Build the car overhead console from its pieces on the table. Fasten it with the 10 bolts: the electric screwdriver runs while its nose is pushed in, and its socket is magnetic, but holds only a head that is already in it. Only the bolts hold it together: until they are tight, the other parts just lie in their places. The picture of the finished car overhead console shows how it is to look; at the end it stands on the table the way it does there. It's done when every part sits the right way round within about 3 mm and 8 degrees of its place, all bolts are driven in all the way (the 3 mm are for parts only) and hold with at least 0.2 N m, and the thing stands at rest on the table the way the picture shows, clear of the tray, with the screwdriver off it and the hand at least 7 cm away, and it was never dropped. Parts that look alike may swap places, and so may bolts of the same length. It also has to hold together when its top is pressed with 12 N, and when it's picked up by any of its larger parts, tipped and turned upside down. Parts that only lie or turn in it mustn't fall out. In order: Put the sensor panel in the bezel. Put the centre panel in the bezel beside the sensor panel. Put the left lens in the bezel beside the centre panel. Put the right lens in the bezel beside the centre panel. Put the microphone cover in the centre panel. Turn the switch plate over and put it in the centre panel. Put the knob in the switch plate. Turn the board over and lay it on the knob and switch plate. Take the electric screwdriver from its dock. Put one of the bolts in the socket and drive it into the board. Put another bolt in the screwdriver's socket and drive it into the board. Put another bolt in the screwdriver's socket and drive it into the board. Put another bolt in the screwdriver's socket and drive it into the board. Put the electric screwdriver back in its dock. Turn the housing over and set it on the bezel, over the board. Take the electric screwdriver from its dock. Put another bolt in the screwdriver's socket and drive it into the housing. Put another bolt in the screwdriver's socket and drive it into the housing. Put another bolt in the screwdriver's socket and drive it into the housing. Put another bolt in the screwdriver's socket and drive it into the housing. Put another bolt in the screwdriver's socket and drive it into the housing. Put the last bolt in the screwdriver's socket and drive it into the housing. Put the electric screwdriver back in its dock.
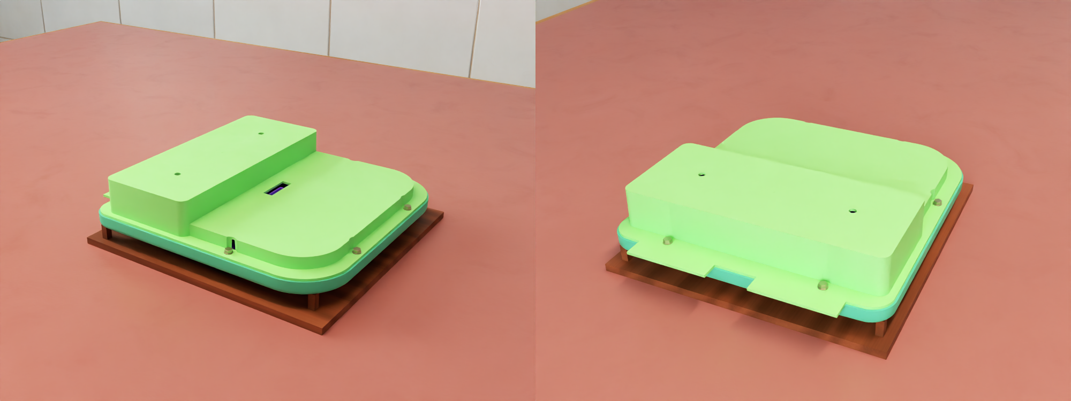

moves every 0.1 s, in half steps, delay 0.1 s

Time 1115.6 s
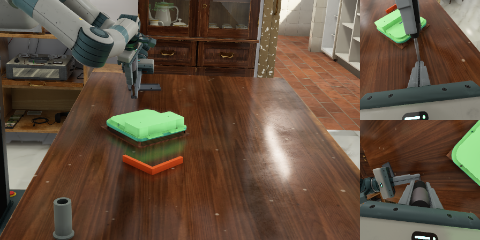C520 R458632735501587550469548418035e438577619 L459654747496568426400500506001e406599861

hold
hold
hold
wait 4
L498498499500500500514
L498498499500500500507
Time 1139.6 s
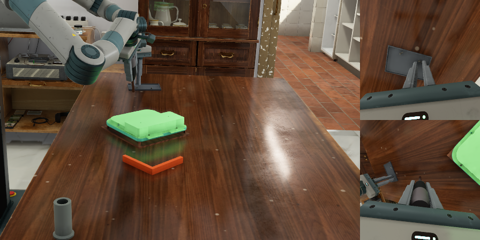C520 R457629736502587550469548418035e431591623 L455659815499600499420499439016e401579879

R497508503 L490494494502392499500
L492494494501400502500
L494494493500418500500
R498498501 L495496495500438500500
L497498497502462499500
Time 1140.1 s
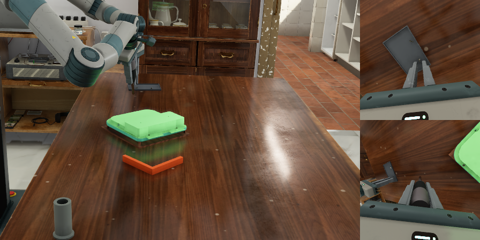C520 R457631737502586551469549418035e431593624 L453658814499600499480499402016e399583879

hold
L498498499
L498498499500498500500
hold
hold
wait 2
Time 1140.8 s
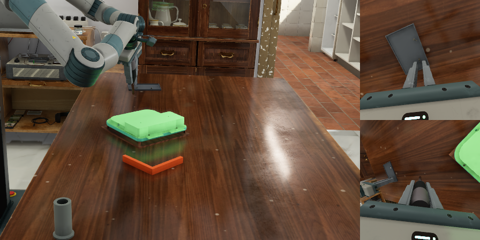C520 R457631737502586551469549418035e431593624 L453658813499600499492499400016e398584878

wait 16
L499498498500500500494
L498504501
L498512501
L498518501
L498518499
L498514499
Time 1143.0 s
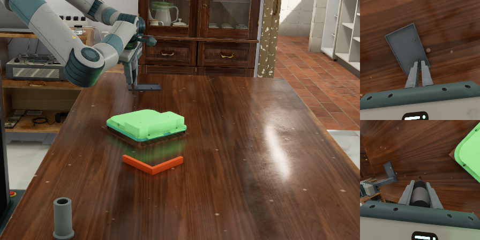C520 R457631737502586551469549418035e431593624 L453660813499600499492499400010e398585878

L498512499
L498508499
hold
L498502499
L498502501500500500497
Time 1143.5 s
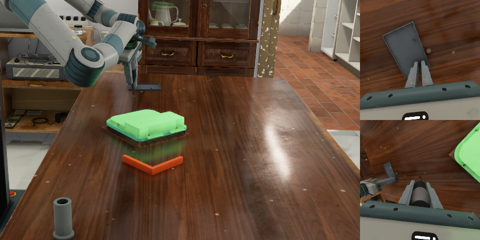C520 R457631737502586551469549418035e431593624 L453663813499600499492499400010e398586877

hold
L498500499500500500497
hold
hold
hold
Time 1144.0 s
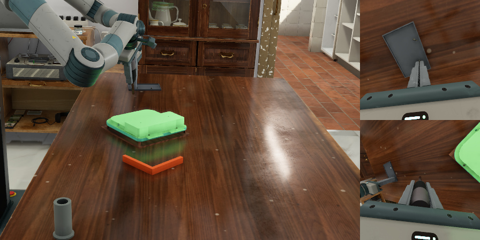C520 R457631737502586551469549418035e431593624 L453663814499600499492499400002e397586877

hold
L498486499
L496468495498502501500
L501460473489518497500
L504462441478542494500
L509476406466566489500
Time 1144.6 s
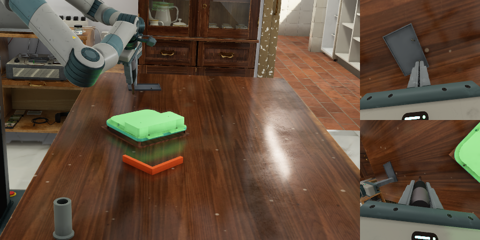C520 R457631737502586551469549418035e431593624 L453659811500600496487496401002e398585878

L515488382456582485500
L517494369451588480500
L517492367449592475500
L514490365448590469500
L513488368448588463500
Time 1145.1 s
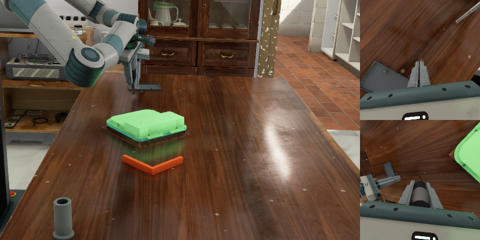C520 R457631737502586551469549418035e431593624 L457657787501594465433475430002e400587875

L513488368448584454500e513530465
L513486368447582451500
L512486378451574449500
L510490393457564456500
L506498417468544467500
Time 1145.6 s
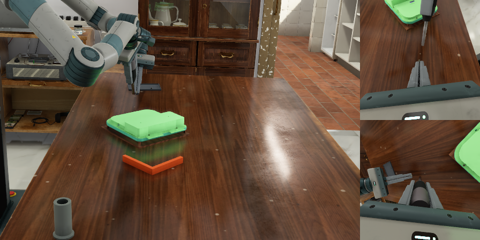C520 R457631737502586551469549418035e431593624 L460654761498576435401488489002e403593868

L502506439480526481500
L498510463491512490500
L498508480
L499504490
L498500494499502498500
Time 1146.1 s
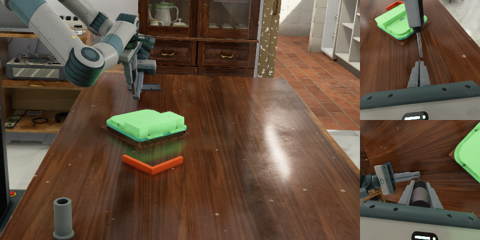C520 R457631737502586551469549418035e431593624 L461656751495568427400499506002e405599861

L499498496
hold
L499498498
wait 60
L496496501
L492494500
L487490499
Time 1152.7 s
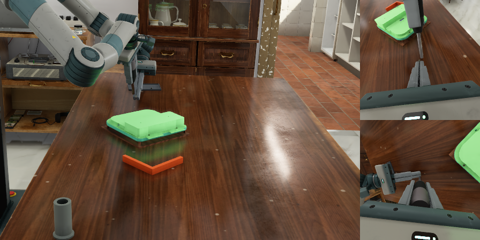C520 R457631737502586551469549418035e431593624 L461656750495568427400500506002e406599861

L485490500
L485490500
L491490496
L495490495
L495490497
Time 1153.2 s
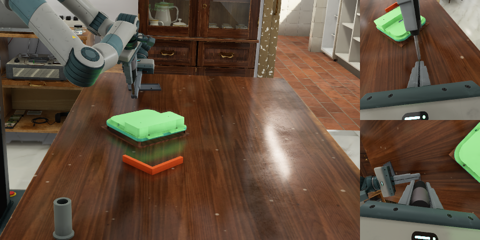C520 R457631737502586551469549418035e431593624 L459654750495568427400500506002e405599862

hold
L498496501
L502496499
L504496501
L502494501
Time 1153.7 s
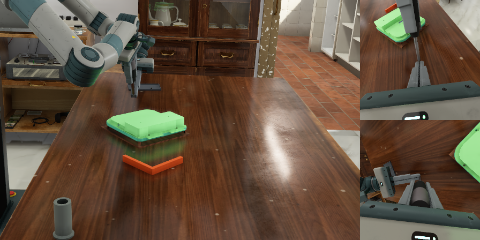C520 R457631737502586551469549418035e431593624 L459653750495568427400500506002e405598862

R498498499 L496496501
hold
L495500495
L501500496
L501498498
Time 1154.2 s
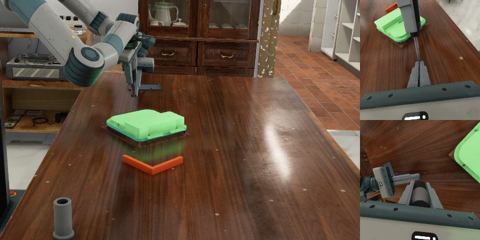C520 R457631737502586551469549418035e431592624 L459653750495568427400500506002e405598862

R498498501499494496500 L501494502
R498498499499478488500 L498492501
R498498499498460478500 L495494497
R498498499498448469500
R498500501497444468500e515476494
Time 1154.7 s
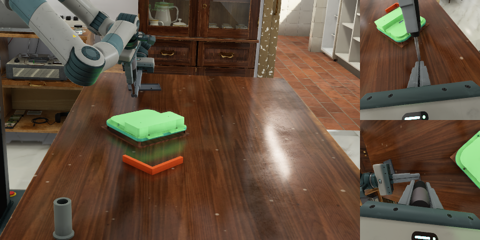C520 R457631737502586550480550416035e431591624 L459653750495568427400500506002e405598862

R499498502499442465500 L497496497498500501500
R499498502499442467500
R496500501497442468500
R498500501497444468500
R498500499497444468500
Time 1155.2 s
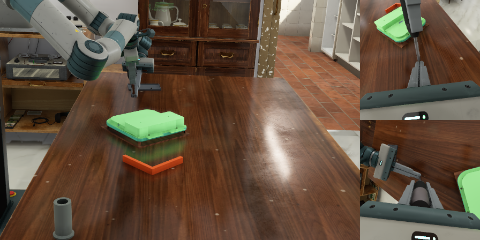C520 R457631737502587550527548416035e434587623 L459653750495568427400500506001e405598862

R499498498497442468500
R499498496497442466500
R497498497498450471500
R498498499498478486500
R498496499498502501500 L498496499
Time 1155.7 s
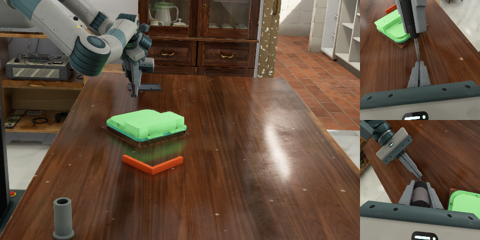C520 R457632737502587550568535436035e435583621 L459653749495568426400500506001e405598862

hold
R498496499499508504500
hold
R498498499
hold
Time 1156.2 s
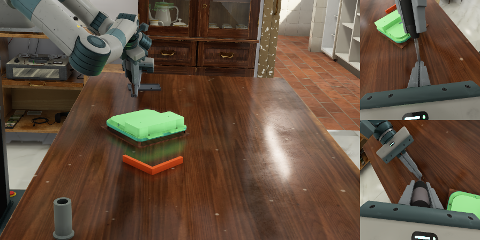C520 R457632737503587550567535435035e435584622 L459653749495568427400500506001e405598862

hold
hold
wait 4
L500498500500500500514
L500498500500500500507
hold
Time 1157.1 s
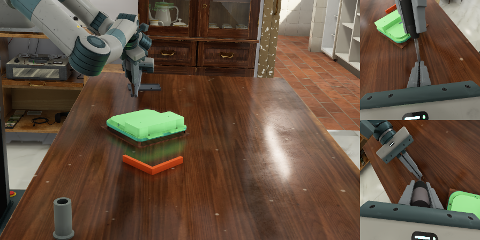C520 R457632736502587550567535435035e435584622 L459653749495568426400500506016e405598862

hold
hold
L496502501
L497504503
L495508505
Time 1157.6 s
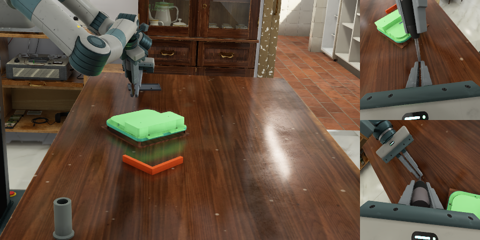C520 R457632737502587549567535435035e436584622 L459653749495568426400500506007e405598862

L498510507
L498512509
L500512508
L500508506
L499504502
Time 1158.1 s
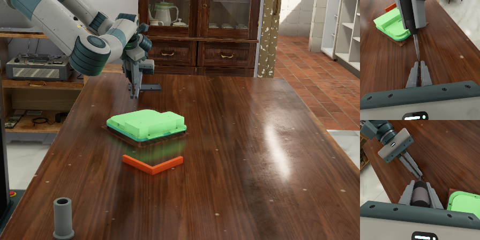C520 R457632737502587549567535435035e436584622 L459655751495568426400499506007e404599862

hold
hold
hold
hold
hold
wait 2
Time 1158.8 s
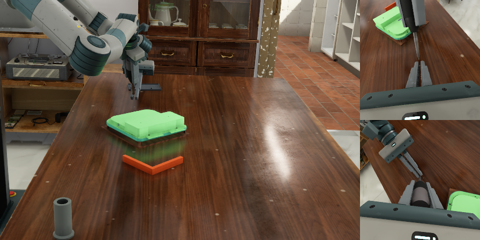C520 R457632737502587549567535435035e436584622 L459656751495568426400500506007e404599862

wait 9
R498494499 L499498502
R497482490e506484490 L500488515502500499500
R496464478 L503480532505502496503
R493442452494500500500 L512480565519506493500
R490426426486500502500 L523488595534510488500
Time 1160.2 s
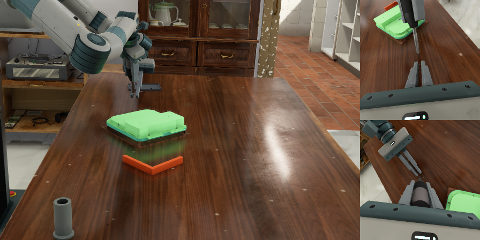C520 R457629735503587549567535435035e436582620 L459654754495569428400500507009e404598863

R486418404480500502500 L532498622546514487500
R484422390476500503500 L538504635552516485500
R483440378472500504500 L539504641554518487500
R484460369470500504500 L540502643554518487505
R483474364468498505500e469438440 L538500643555518489500
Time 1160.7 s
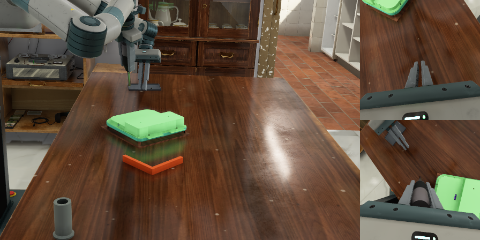C520 R455615714502593536567525430035e436568610 L466654780496589454402506518011e408586870

R482482360468500503500 L536496644556520491497
R479490356468500503500 L535494642556520491500
R478504355468500503500 L534494636552518492500
R482524360468500503500 L527502605540514495500
R482542370469500502500 L514514567526508497500
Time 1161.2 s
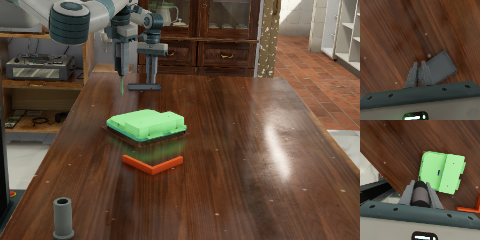C520 R452613685500599514567511426035e427557597 L473654809499600490406502533011e412576873

R485558394476500503500 L505518532514504498500
R489564422482500501500e464506477 L500514515508502498500
R493560454 L498508507
R495548476494500500500 L495504504
R498532492 L494502502
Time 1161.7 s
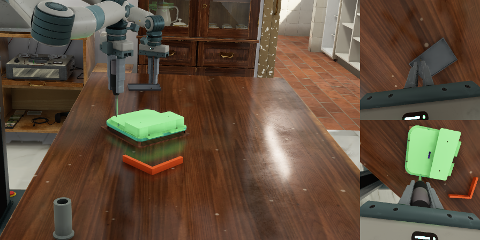C520 R450625667499600500566501425035e417557589 L475657815500600499407500536011e413575873

R498518499
R498506501
R496502501
hold
hold
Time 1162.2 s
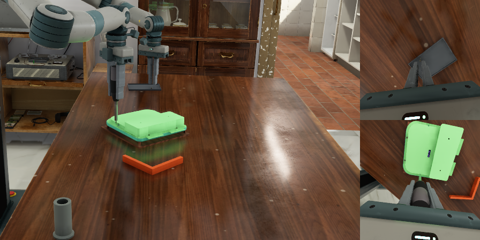C520 R450629666499600499566500425035e416558589 L474657815500600499407500536011e413575873

R498498501
hold
hold
hold
hold
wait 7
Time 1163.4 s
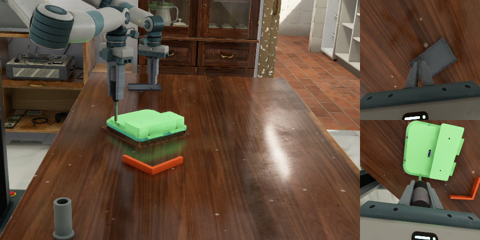C520 R450629666499600499566500425035e416559589 L474657815500600499407500536011e413575873

hold
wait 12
R499498502
R501500504
R504504505
R504506507
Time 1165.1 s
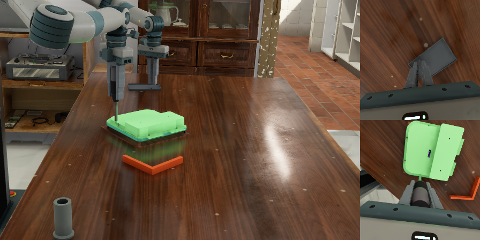C520 R450630667499600499566500425035e416559590 L474657815500600499407500536011e413575873

R504506505
R503504503
R501502502
R500500500
R498500501
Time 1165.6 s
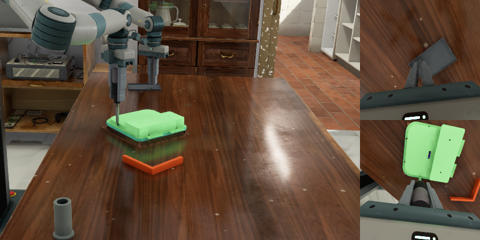C520 R451631668499600499566500425035e417560591 L474657815500600499407500536011e413575873

R498500501
R496502501
R496502501
R496502501
hold
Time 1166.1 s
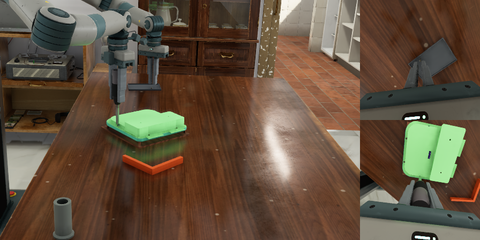C520 R451632668499600499566500425035e417561591 L474657815500600499407500536011e413575873

R498500501
hold
R499500502
hold
R496498501
